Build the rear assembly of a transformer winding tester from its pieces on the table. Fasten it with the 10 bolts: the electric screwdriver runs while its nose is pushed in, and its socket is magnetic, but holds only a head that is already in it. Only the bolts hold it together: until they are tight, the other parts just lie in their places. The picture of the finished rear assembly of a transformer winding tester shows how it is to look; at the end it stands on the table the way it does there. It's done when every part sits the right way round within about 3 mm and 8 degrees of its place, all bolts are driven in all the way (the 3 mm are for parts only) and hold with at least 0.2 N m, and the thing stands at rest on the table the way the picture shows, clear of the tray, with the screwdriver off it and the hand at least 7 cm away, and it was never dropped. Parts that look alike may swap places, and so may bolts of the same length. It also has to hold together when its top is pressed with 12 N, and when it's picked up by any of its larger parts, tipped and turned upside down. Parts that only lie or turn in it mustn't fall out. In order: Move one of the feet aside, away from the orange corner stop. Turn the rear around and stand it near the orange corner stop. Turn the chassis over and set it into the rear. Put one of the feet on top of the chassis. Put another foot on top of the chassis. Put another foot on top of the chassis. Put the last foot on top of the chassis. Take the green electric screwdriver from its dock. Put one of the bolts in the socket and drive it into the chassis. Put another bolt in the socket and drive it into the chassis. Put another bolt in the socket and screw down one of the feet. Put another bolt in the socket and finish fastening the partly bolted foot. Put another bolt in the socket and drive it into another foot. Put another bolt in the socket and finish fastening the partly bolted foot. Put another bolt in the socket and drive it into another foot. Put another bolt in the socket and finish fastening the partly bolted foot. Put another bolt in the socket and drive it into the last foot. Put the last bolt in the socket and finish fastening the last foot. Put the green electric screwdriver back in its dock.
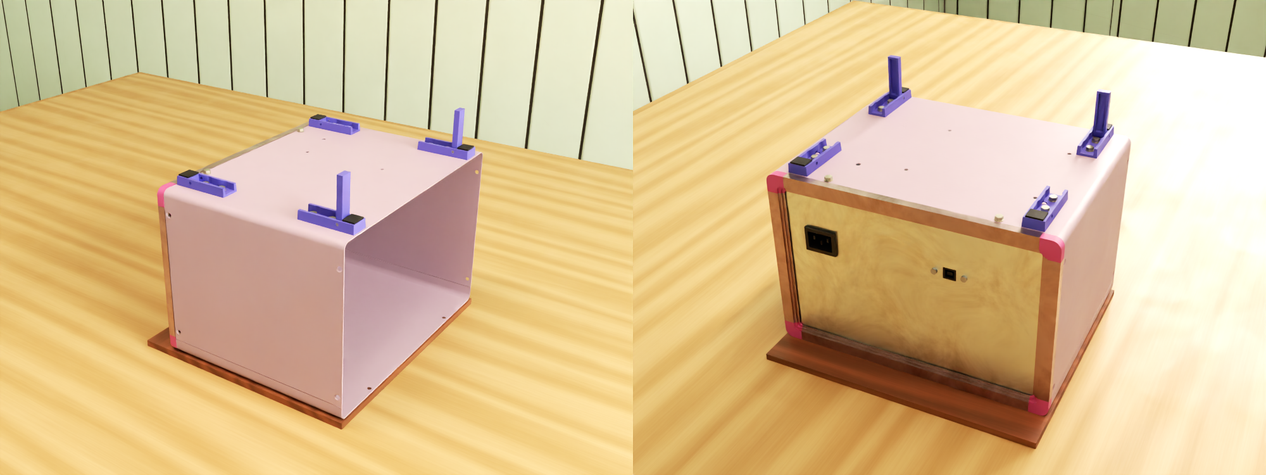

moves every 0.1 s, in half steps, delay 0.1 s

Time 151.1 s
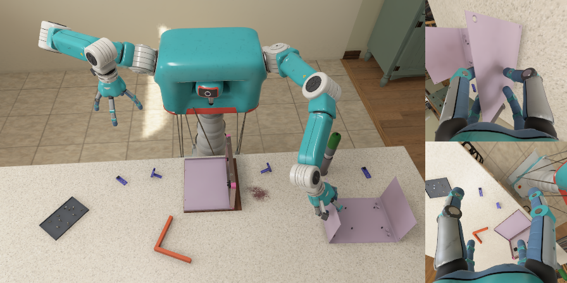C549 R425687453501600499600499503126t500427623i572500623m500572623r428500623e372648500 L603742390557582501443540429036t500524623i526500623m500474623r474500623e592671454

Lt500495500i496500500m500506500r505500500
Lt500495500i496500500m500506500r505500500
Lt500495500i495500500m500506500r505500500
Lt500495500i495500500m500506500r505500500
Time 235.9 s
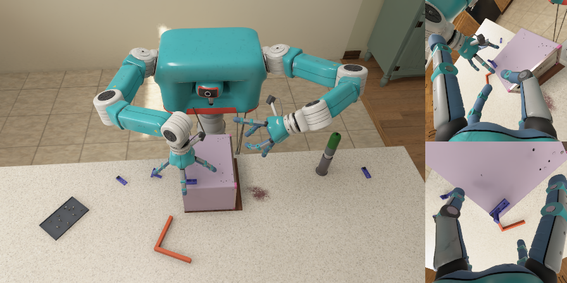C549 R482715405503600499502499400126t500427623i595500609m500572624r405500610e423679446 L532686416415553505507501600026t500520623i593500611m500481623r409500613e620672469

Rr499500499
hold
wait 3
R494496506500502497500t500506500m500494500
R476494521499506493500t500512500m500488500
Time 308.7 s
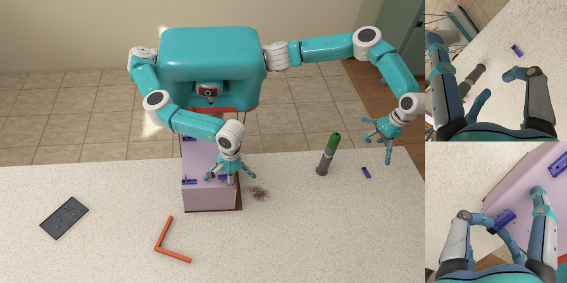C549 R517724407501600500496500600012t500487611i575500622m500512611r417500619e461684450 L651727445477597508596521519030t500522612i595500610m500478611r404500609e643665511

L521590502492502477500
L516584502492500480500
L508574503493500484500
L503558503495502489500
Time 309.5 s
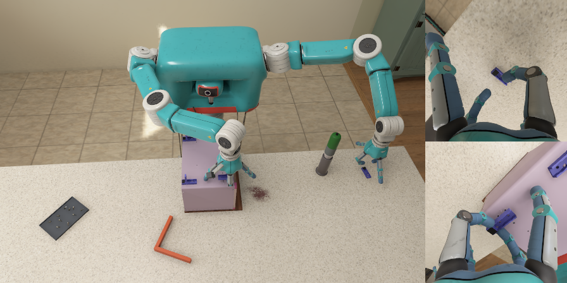C549 R517724407501600500496500600012t500487611i575500622m500512611r417500619e461684450 L657758445499600500599501516030t500522612i595500610m500478611r404500609e645671509

hold
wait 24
Rt500505497m500492495
R503500500t500504498m500493496
R504506499t500503498m500495496
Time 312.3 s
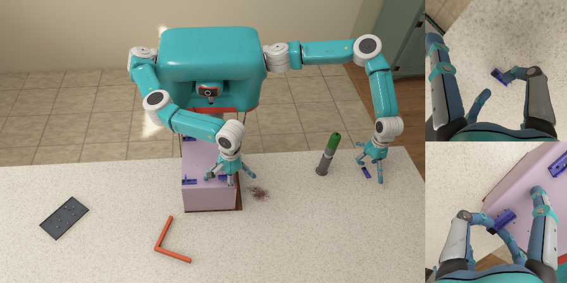C549 R517724407501600500496500600012t500487611i575500622m500512611r417500619e461684450 L657759446499600500599501516030t500522612i595500610m500478611r404500609e645671509

R503508500t500502498i502500499m500496497r497500498
R503508503t500502499i504500498m500496498r496500497
R503506503i506500497m500497498r495500497
R501506501t500501499i507500496r495500496
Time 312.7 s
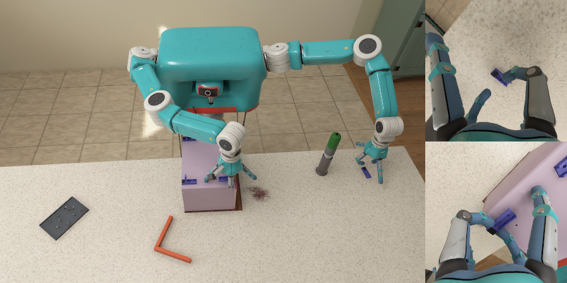C549 R518726406501600500496500600012t500487611i577500621m500512611r416500618e462685450 L657759446499600500599501516030t500522612i595500610m500478611r404500609e645671509

R500506500i507500496m500497499r495500496
R500504500i506500497r496500497
R500502500i505500497m500498499r500500499
Ri504500498
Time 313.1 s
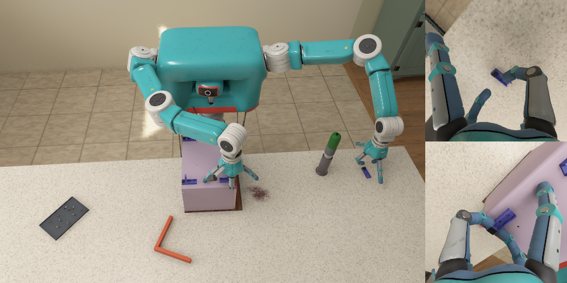C549 R519727406500600500495500600013t500486611i584500617m500512611r411500615e463686451 L657759446499600500599501516030t500522612i595500610m500478611r404500609e645671509

Rr501500500
R497498500i502500499
Ri501500499r498500499
Ri501500499
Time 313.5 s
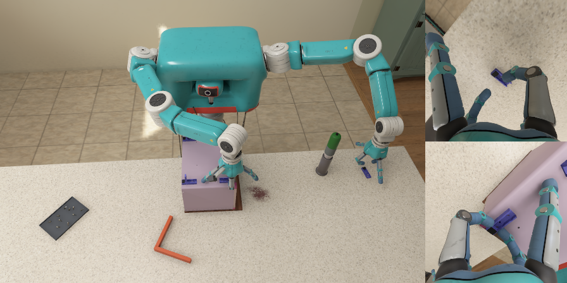C549 R518728406500600500496500600013t500486611i589500615m500512611r412500615e463686450 L657759446499600500599501516030t500522612i595500610m500478611r404500609e645671509

R500498503
R497498503
hold
R497498500
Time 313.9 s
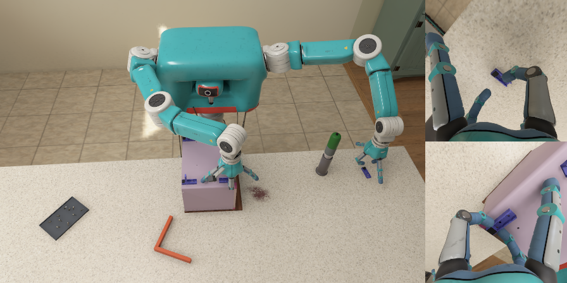C549 R518728406501600500496500600013t500486611i589500614m500512611r411500614e462686450 L657759446499600500599501516030t500522612i595500610m500478611r404500609e645671509

R500498500
R501498501
R503498503
R501498504
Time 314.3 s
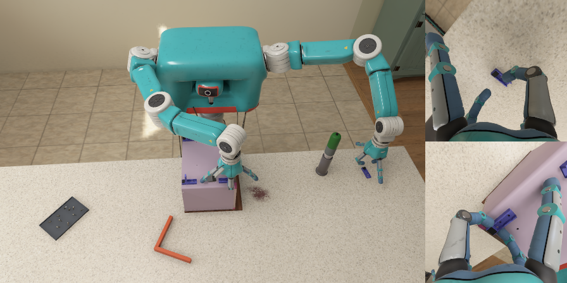C549 R518728406501600500496500600013t500486611i590500614m500513611r411500614e462686450 L657759446499600500599501516030t500522612i595500610m500478611r404500609e645671509

R499500504
Rt500501500
R497498503
R497498500
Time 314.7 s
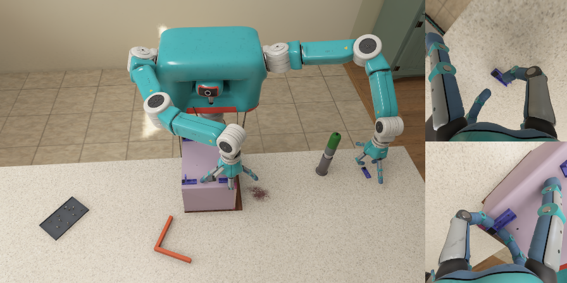C549 R518728406501600500495500600013t500486611i590500613m500512611r411500614e462686450 L657759446499600500599501516030t500522612i595500610m500478611r404500609e645671509

hold
R499500499
R501500499
R500498500
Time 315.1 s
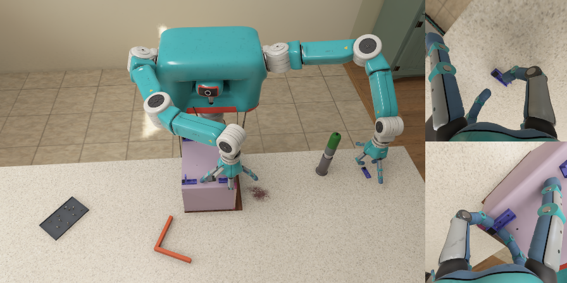C549 R518728406500600500495500600013t500486611i590500613m500512611r411500614e462686450 L657759446499600500599501516030t500522612i595500610m500478611r404500609e645671509

R499498501
hold
hold
Rt500501499
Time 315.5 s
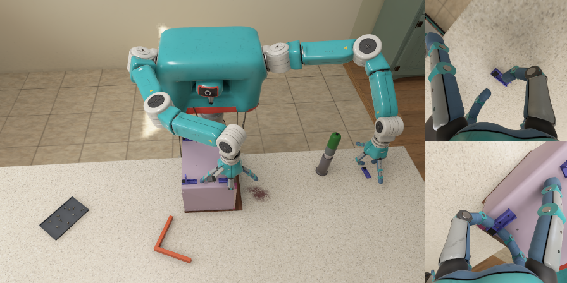C549 R518728406501600500496500600012t500487611i590500613m500512611r411500614e462687450 L657759446499600500599501516030t500522612i595500610m500478611r404500609e645671509

hold
Re508528503
hold
hold
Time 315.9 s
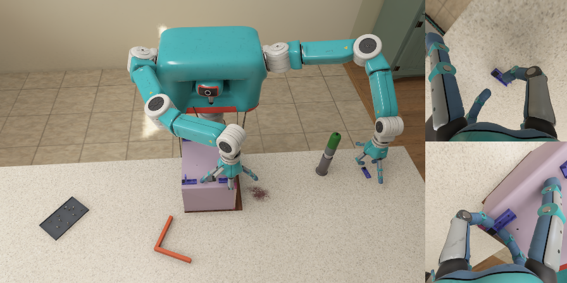C549 R518728406501600500495500600012t500487611i591500613m500512611r411500614e462689450 L657759446499600500599501516030t500522612i595500610m500478611r404500609e645670509

hold
Rt500501500
hold
Ri499500500m500499500
Rt500499500i501500500m500501500
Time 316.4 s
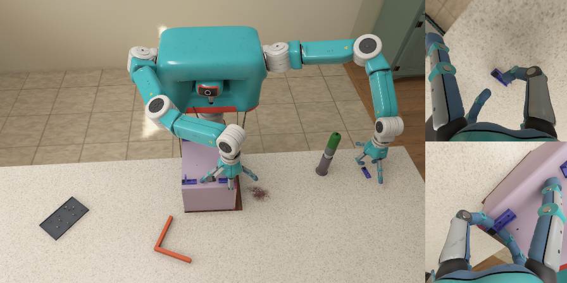C549 R518728406501600500495500600012t500487611i591500613m500512611r411500614e463690450 L657759446499600500599501516030t500522612i595500610m500478611r404500609e645670509

Rt500498500m500502500
Rt500496500i500500501m500504500
Ri499500501
hold
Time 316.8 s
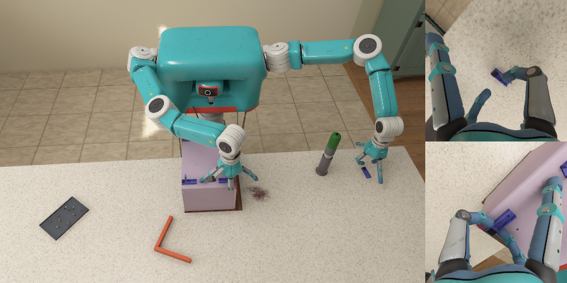C549 R518728406501600500496500600015t500485611i592500612m500514611r411500614e463690450 L657759446499600500599501516030t500522612i595500610m500478611r404500609e645670509

Rt500498500i496500502m500501500
R501496501t500496500m500504500r499500499
R500486503t500490501i503500497m500511500r496500497
R500474503i505500495r495500496
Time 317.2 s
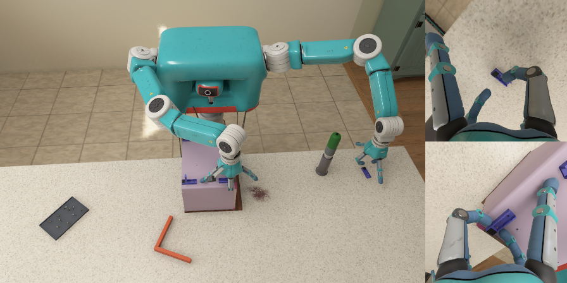C549 R518728406500600500496500600023t500481611i589500614m500517611r410500614e463690450 L657759446499600500599501516030t500522612i595500610m500478611r404500609e645670509

R500468503t500494500i507500494r495500496
R500468503i506500495r496500497
R501472501
R501478501i505500496
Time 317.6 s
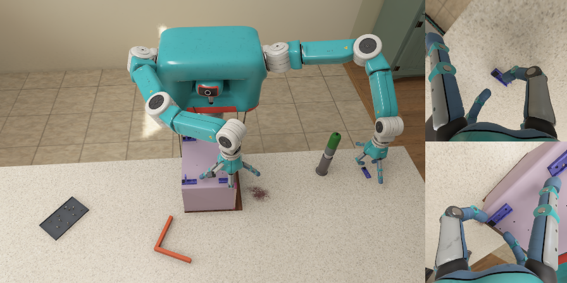C549 R518722406501600500496500600040t500473611i592500612m500526611r404500609e463687451 L657759446499600500599501516030t500522612i595500610m500478611r404500609e645670509

R500486503i503500497
Ri503500497
Ri502500498
hold
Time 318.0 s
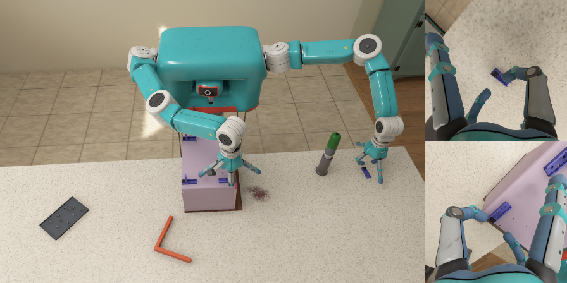C549 R518720406501600500495500600040t500473611i595500610m500527611r404500609e464685451 L657759446499600500599501516030t500522612i595500610m500478611r404500609e645670509

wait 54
L499498501
L499506499
L500518497501498499500
L500524494
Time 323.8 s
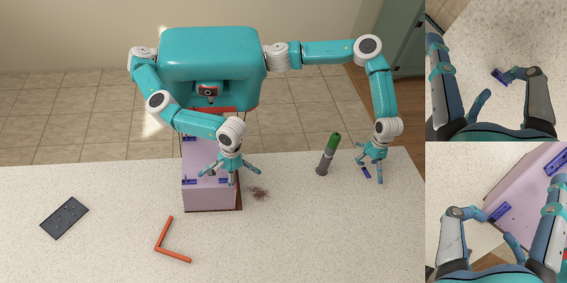C549 R518721406501600500496500600040t500473611i596500609m500527611r404500609e464685451 L657760445499600500599501516030t500522612i595500610m500478611r404500609e645671508

L499526493500498500500
L499522496
L499518499
L500514500
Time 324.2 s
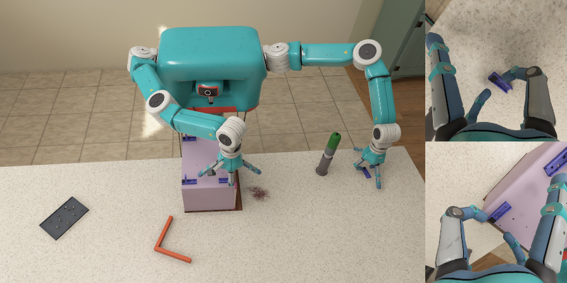C549 R518721406501600500496500600040t500473611i596500609m500527611r404500609e464685451 L657766444500600501598500517030t500522612i595500610m500478611r404500609e644672504

L500510500
L501504501
hold
hold
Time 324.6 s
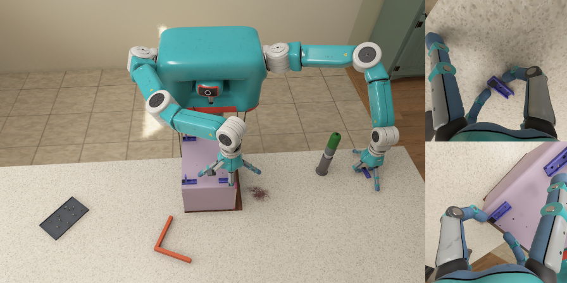C549 R518721406501600500496500600040t500473611i596500609m500527611r404500609e464685451 L657769444500600501599500517030t500522612i595500610m500478611r404500609e644674503

L499496501
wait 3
L501498501
Lt500495499i501500499m500505500
L499498501
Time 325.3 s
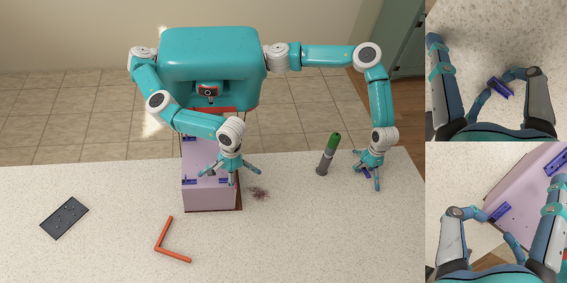C549 R518721406501600500496500600040t500473611i596500609m500527611r404500609e464685451 L657769444500600501598500517030t500522612i595500610m500478611r404500609e644674503

Lt500496500
Lt500497500i502500498m500505500
Lt500497500m500505500
Lt500496500
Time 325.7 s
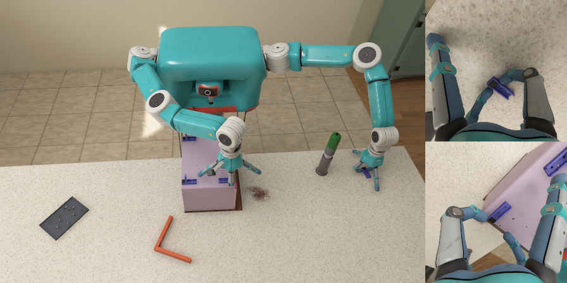C549 R518721406501600500496500600040t500473611i596500609m500527611r404500609e464685451 L657769444500600501599500517019t500517611i594500610m500484611r404500609e644674502

Lt500496500m500505500
L501498501t500496500m500505500
Lt500500499i502500498m500502499
L501500501t500498497i500500499m500506496r502500501
Lt500495495i497500502m500509493r505500504
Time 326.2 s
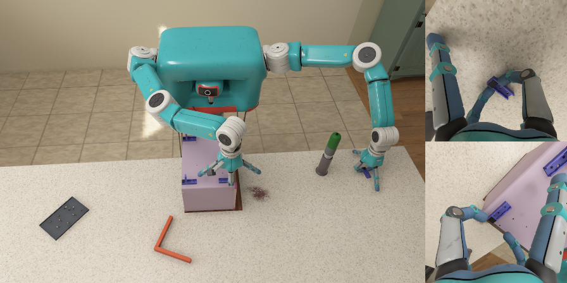C549 R518721406501600500496500600040t500473611i596500609m500527611r404500609e464685451 L657769444500600501599500517013t500514612i594500610m500487612r404500609e644674502

Li495500504r505500504
Lt500494497i495500504r505500504
L499500501i494500504r505500504
Li494500504r505500504
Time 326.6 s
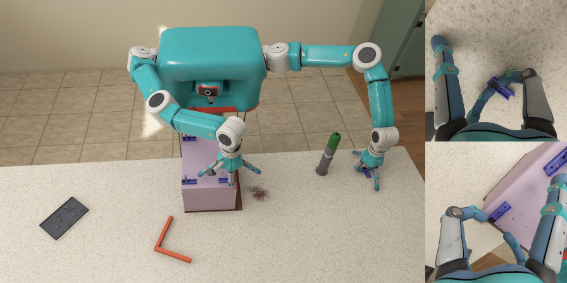C549 R518721406501600500496500600040t500473611i596500609m500527611r404500609e464685451 L657769444500600501598500517012t500514610i591500613m500488610r407500611e644674502

Lr505500504
L500500500m500509494
Li495500504
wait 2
Lr505500504
Le519544531
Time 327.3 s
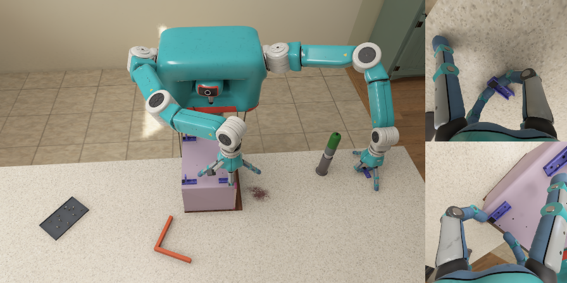C549 R518721406501600500496500600040t500473611i596500609m500527611r404500609e464685451 L657769444500600501598500517012t500513611i591500613m500488611r408500612e644674502

hold
Lr506500504
Lr506500505
hold
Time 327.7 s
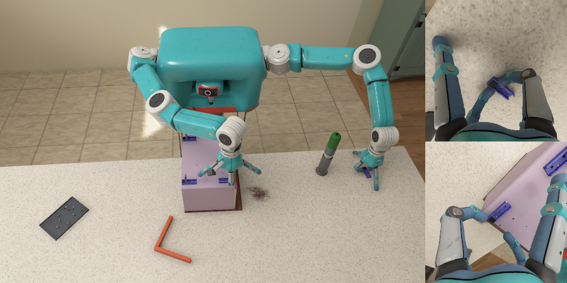C549 R518720407501600500495500600040t500473611i596500609m500527611r404500609e464685451 L657769444499600501598500517012t500513611i591500613m500488611r408500612e646679506

hold
hold
L499498501
L500496503r506500504
L501492501
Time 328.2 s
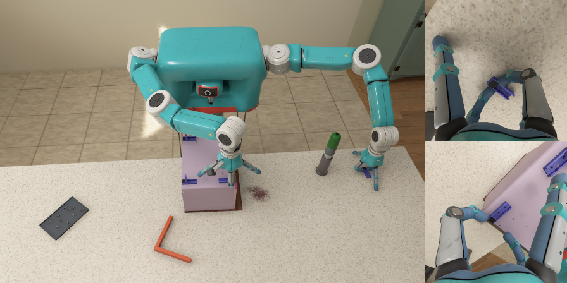C549 R518721406501600500496500600040t500473611i596500609m500527611r404500609e464685451 L657769444500600501599500517012t500513611i590500614m500488611r409500613e646679506

L501480501
L500456503500502500500r506500504
L499432501500508500500r506500503
L496412501500514500500r506500503
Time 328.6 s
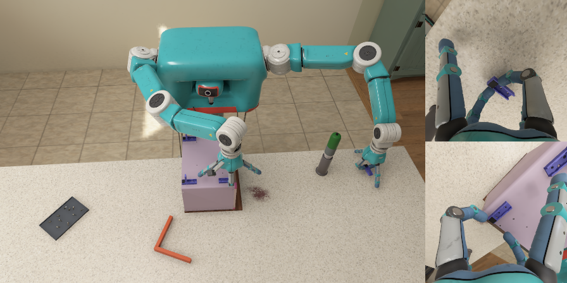C549 R518721406501600500496500600040t500473611i596500609m500527611r404500609e464685451 L657763444500600501599500516012t500513611i585500617m500488611r415500617e646678508

L490402501500516500500r505500503
L483398503500518500500r506500503
L476400504500520500500
L469402505501522501500r503500501
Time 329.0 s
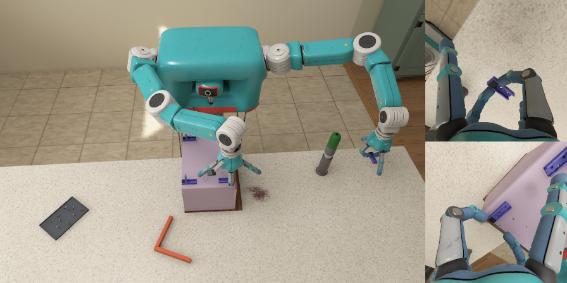C549 R518721406501600500496500600040t500473611i596500609m500527611r404500609e464685451 L654742444500600501600500503012t500513611i585500617m500488610r422500621e646672514

L460404505501522501500r502500501
L450408506500522500500
L443412508500522500500
L438416507501522501500
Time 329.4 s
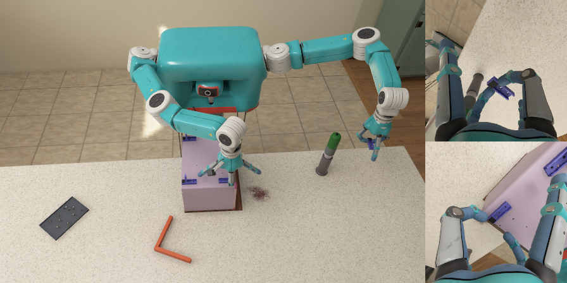C549 R518721406501600500496500600040t500473611i596500609m500527611r404500609e464685451 L645723445500600501599500487012t500513611i585500617m500488610r425500622e646669518

L432420505501524501500
L428428506500524500500
L424434507500524500500
L416442506501524501500e489480477
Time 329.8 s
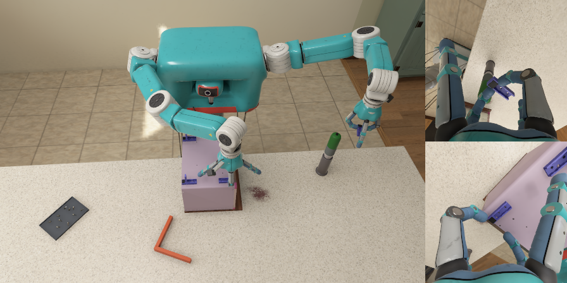C549 R518721406501600500496500600040t500473611i596500609m500527611r404500609e464685451 L630707446500600501595500470012t500513610i585500617m500488610r425500622e645666516

L411448503501522501500
L408454506500522500500
L405462508499524501500
L402468508500524503500
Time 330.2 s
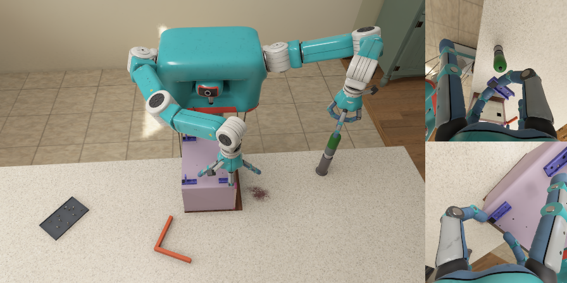C549 R518721406501600500496500600040t500473611i596500609m500527611r404500609e464685451 L611697447500600501589500454011t500513610i585500617m500488610r425500622e642662510

L401472507501524501500
L401476507500524500500
L401480510500522500500
L399484511500522503500
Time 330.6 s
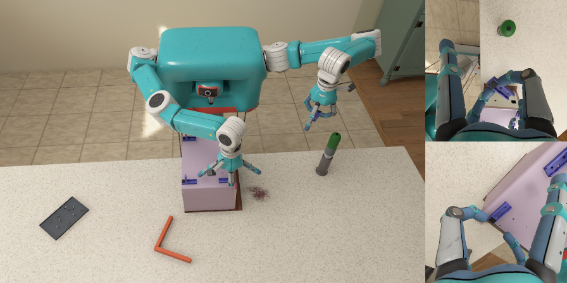C549 R518721406501600500496500600040t500473611i596500609m500527611r404500609e464685451 L589692448500600501579501438011t500513610i585500617m500488610r425500622e638658500

L398488510500524503500e458474448
L398494507500524500500
L399500505500524500500
L401510510499526501500
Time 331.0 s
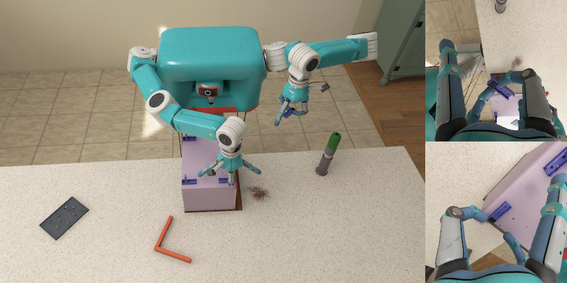C549 R518721406501600500496500600040t500473611i596500609m500527611r404500609e464685451 L567690449500600501567501426011t500513610i585500617m500488610r425500622e629653489

L402514514499526501500
L405516514500526500500
L404520510501526501500
L401528507500528503500
